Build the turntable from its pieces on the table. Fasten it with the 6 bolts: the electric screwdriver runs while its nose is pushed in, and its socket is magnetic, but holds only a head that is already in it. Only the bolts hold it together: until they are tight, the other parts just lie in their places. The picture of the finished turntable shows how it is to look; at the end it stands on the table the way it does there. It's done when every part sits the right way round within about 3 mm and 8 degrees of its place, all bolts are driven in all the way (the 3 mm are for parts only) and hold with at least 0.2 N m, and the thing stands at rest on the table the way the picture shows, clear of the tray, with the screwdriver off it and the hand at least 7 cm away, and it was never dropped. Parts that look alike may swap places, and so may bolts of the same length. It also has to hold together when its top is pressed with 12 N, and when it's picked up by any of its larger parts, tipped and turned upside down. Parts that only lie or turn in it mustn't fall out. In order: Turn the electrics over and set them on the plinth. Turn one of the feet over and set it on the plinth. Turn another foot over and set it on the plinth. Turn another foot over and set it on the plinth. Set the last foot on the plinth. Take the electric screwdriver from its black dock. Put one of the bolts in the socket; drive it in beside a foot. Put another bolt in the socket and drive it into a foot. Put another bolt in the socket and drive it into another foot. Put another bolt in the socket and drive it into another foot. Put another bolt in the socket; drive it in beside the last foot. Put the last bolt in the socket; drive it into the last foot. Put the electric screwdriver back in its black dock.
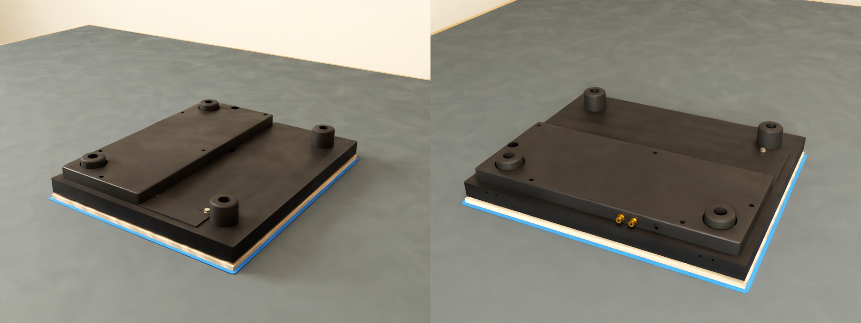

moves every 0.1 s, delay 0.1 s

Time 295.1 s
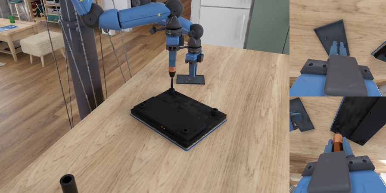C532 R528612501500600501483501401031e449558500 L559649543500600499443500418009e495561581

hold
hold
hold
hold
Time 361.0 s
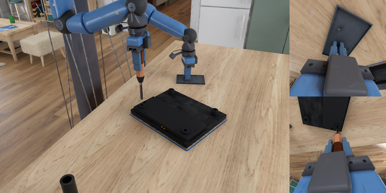C532 R494601470501600500458500409031e422562500 L553656549501600500507500400009e490562584

hold
hold
hold
hold
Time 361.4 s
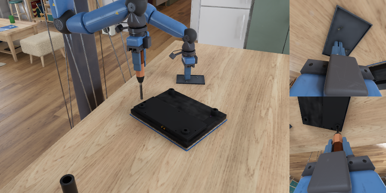C532 R494602470501600500458500409031e422562500 L553656549501600500507500400002e490562584

hold
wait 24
R504498501500499499500 L499499501
R509498503501499499500 L500497501
R517497506503498499500 L502492499499498501500
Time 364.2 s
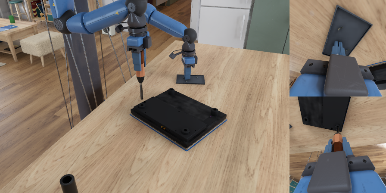C532 R494601470501600500458500409031e422562500 L553656549501600500507500400002e490562585

R524496507504497498500 L504489496498496502500
R532496510505496497500 L509486492496492504500
R539495513506495496500 L515485487493488507500
R543495515508496495500 L520486481491482511500
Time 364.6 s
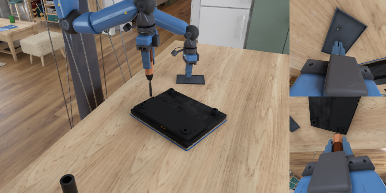C532 R505601473504600506463507407031e430562497 L555652547498600497514497401002e491562584

R545497516509496495500 L522489476488477514500
R546498517510497495500 L523492475486472517500
R546499517511498495500 L521494475486469519500
R545499517512500494500 L520492476486470519500
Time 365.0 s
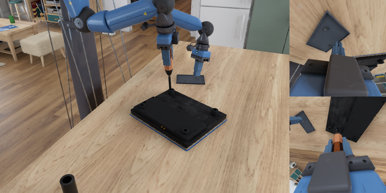C532 R524600480510598519469521407031e444559493 L565647537482595476548488413002e507559579

R543498516512501494500 L519489477487471518500
R543497516513503495500 L517484478489475516500
R544497516515504495500 L514481480492481514500
R542497517514505496500 L510483484494487510500
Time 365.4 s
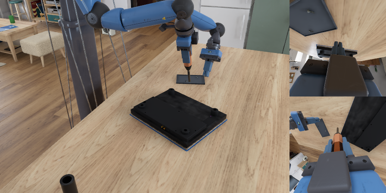C532 R544600487518591537470540413031e458554489 L574642527473582449583493445002e523552576

R537499517512505497500 L507486488496492506500
R529499516510504497500 L502490492498496503500
R521499513508503498500 L499493496499498501500
R513499509505502499500
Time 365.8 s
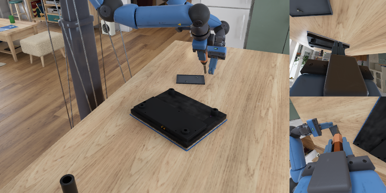C532 R561600494525582552467557425031e469547486 L577636521472575440590500457002e527550575

R507500505
R503500503501501499500 L499499500
R501499501
L500499500
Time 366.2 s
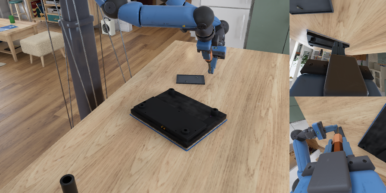C532 R565601497527579555467561428031e473545486 L577635521472575440591500458002e526551576

hold
hold
hold
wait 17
R500500501
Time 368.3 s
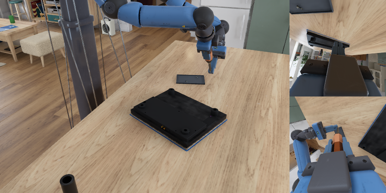C532 R565601497527579555466561428031e473545486 L577635521472575440591500458002e526551576

R500502502
R501503504
R501503504
R501503504
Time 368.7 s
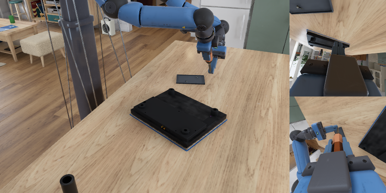C532 R566602498527579555467561428031e473545486 L577635521472575440591500458002e526551576

R501504504
R501505504
R499498500 L500498500500500500500
hold
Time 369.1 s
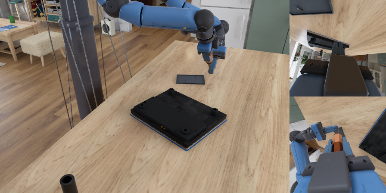C532 R566604499527579555467561428031e474544487 L577635522472575440591500458001e526551576

R499499500 L499498500
hold
hold
hold
R501501502
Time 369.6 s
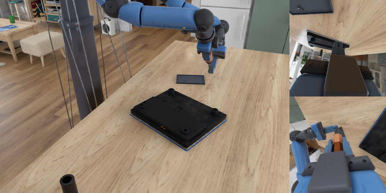C532 R566603499527579555467561428031e473545486 L577635521472575440591500458002e526551576

R502503504
R502504505
R501505505
hold
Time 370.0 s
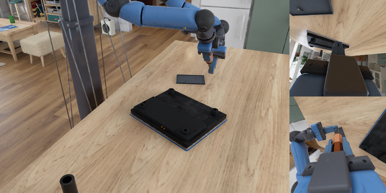C532 R567604500526579555467561428031e474544487 L577635522473576441591500458001e526551576

hold
R500502503
R500501503
R500500501
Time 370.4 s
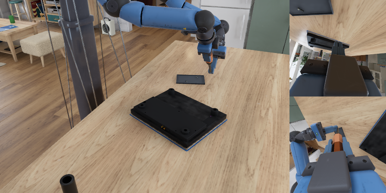C532 R567604500527579555467561428031e475544487 L577635522473576441591500458001e526551576

R500498499
hold
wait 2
R500499501
hold
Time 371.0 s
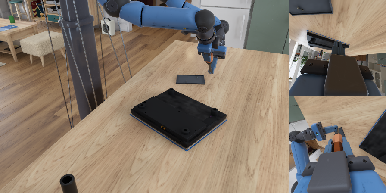C532 R567604500526579555467561428031e475544487 L577635522472575440591500458002e526551576

hold
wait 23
L499500499500500500514
L499500499500500500508
hold
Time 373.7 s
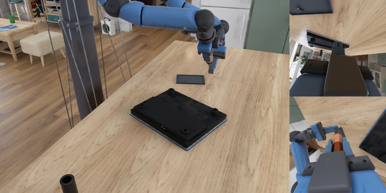C532 R567604500527579555466561428031e474544487 L577635521473575440591500458002e526551576

hold
hold
hold
R500499500
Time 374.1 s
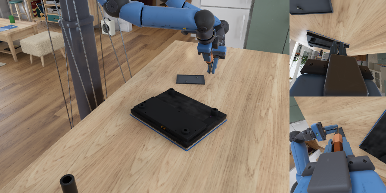C532 R567604500527579555467561428031e474544487 L577635521472575440591500458010e526551576

hold
R499498499
R498496497
R497494495
R496492492499500500500
R495492487498500501500 L500500501500502499500
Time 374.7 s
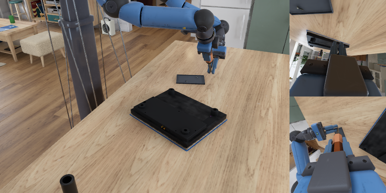C532 R566603499527579555467561428031e474545486 L577635521472575440591500458009e526551576

R494492480497501502500 L499502503500506496500
R493494472495502502500 L498504506501511492500
R491497463492503503500 L496507509501516488500
R489499457491503504500 L496509512501522483500
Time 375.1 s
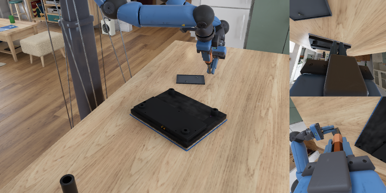C532 R564600490526583550464556426031e472545484 L577636523472577443586495450009e526551576

R487500453489504505500 L496511514502529480500
R485500451488504505500 L496511516503534478500
R483500450488504506500 L498509517504536478500
R481499450488505507500 L498508518504538479500
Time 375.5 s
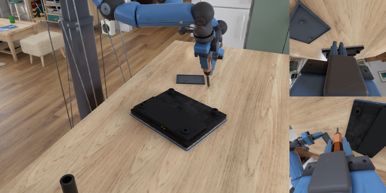C532 R558601470522591535456541420031e471545480 L575641528475586456554475420009e521553576

R479499451489505507500 L498506518504539481500
R476500451489505507500 L496506519505539483500
R475500451489506507500 L495507519506540484500
R475501455491506507500 L493508518507540485500
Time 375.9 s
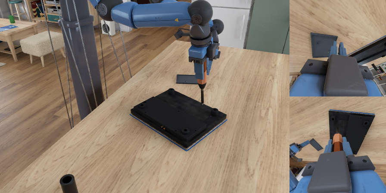C532 R548601448513598517446521418031e470544475 L574644536483595475492473404009e515556577

R476503462492506507500 L494507517507539487500
R479504469493505506500 L493507515507536489500
R483503477494504504500 L493507514507530491500
R488501485496503503500 L493507512505522493500
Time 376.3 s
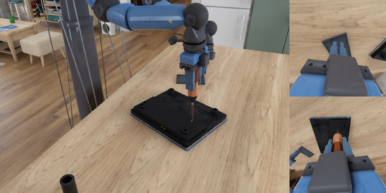C532 R538603431504600504438505422031e468544471 L571648544493599492435490425009e507559578

R492499492 L495505508503515496500
R496499497499500501500 L497503505502509498500
L499501502501504499500
hold
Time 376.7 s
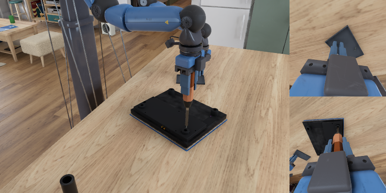C532 R534603426501600500436501423031e467544470 L569650548500600498418499443009e502560579

hold
hold
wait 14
R499498501
hold
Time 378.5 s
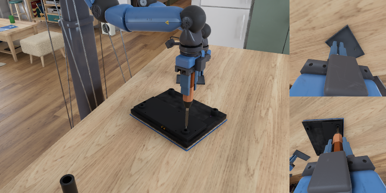C532 R534604426501600500436500423031e467544470 L569650548500600499417499444009e502560580

hold
R499499501
hold
hold
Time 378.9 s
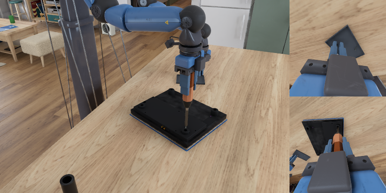C532 R534604427501600500436500423031e467545470 L569650548500600499417499444009e502560580

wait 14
R499501500
R499504500
R499506500
R500505500
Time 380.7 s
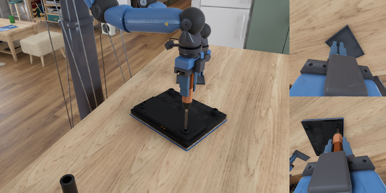C532 R534605426501600500436500423031e466545470 L569650548500600499417499444009e502560580

R500505500
R500505500
R499505500
R499505500
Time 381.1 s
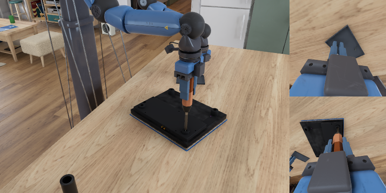C532 R534608426501600500436500423031e467544470 L569650548500600499417499444009e502560580

R499505501
R500505500
R500507500
R499508500 L500500500
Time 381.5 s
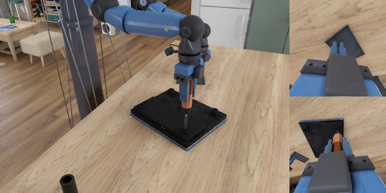C532 R534610426501600500436500423031e467544470 L569650548500600499417499444009e502560579

R499510501
R499509500
R500505499
R499507500
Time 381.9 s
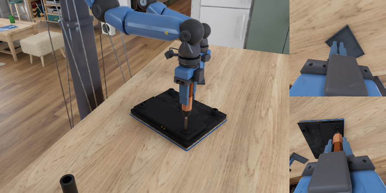C532 R534613426501600500436500423031e467544470 L569650548500600499417499444009e502560580

R499508500
R500499500
hold
hold
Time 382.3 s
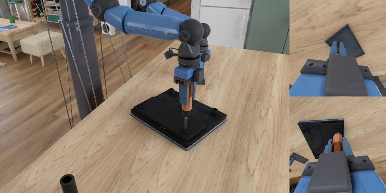C532 R534613426501600500436500423031e467544470 L569650548500600498417499444009e502560580

hold
hold
hold
hold
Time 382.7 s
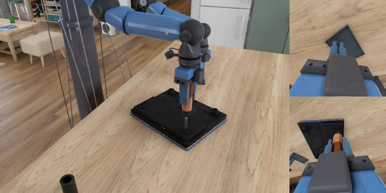C532 R534613426500600500436500423031e467544470 L569650548500600499417499444009e502560580

hold
hold
hold
hold
hold
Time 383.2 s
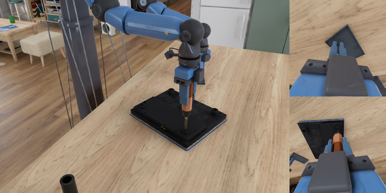C532 R534613426501600500436500423031e467544470 L569650548500600499417499444009e502560580

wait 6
R500503500
R500504500
R500504500
R500504500
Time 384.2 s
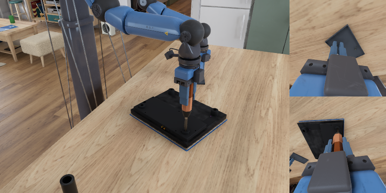C532 R534613426501600500436500423031e467544470 L569650548500600499417499444009e502560580

R500504500
R500505500
hold
R500505500
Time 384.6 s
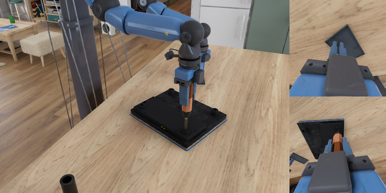C532 R534614426500600500436500423031e468544470 L569650548500600499417499444009e502560580

hold
hold
R500506500
hold
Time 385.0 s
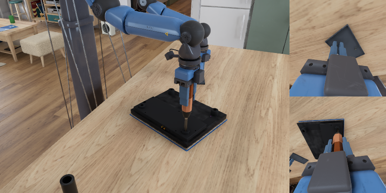C532 R534614426500600500436500423031e468543470 L569650548500600499417499444009e502560580

hold
hold
hold
R499506500
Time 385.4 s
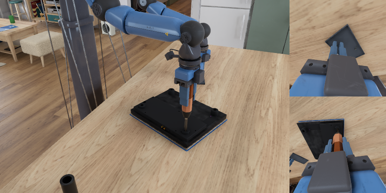C532 R534614426500600500436500423031e468543469 L569650548500600498417499444009e502560580

hold
hold
hold
hold
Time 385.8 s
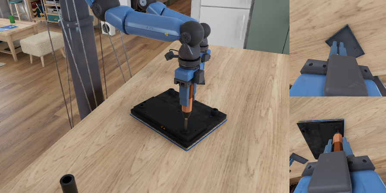C532 R534614426500600500436500423031e468543470 L569650548500600498417499444009e502560580

hold
hold
hold
R500506500
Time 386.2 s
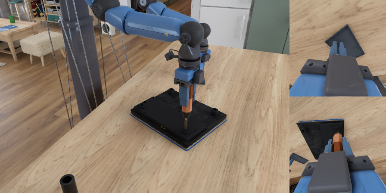C532 R534614426500600500436500423031e468543470 L569650548500600499417499444009e502560580

hold
hold
hold
hold
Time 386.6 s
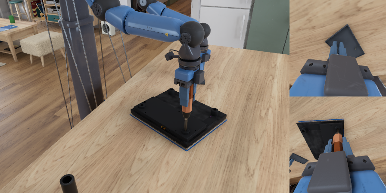C532 R534614426500600500436500423031e468543469 L569650548500600498417499444009e502560580

hold
hold
hold
R500506500
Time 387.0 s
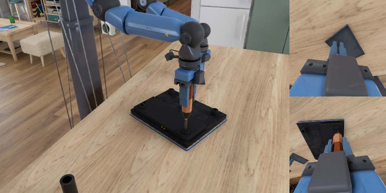C532 R534615426500600500436500423031e468543469 L569650548500600499417499444009e502560580

hold
hold
hold
hold
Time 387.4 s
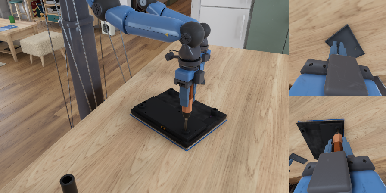C532 R534615426500600500437500423031e468543469 L569650548500600498417499444009e502560580

hold
hold
R499506500
hold
hold
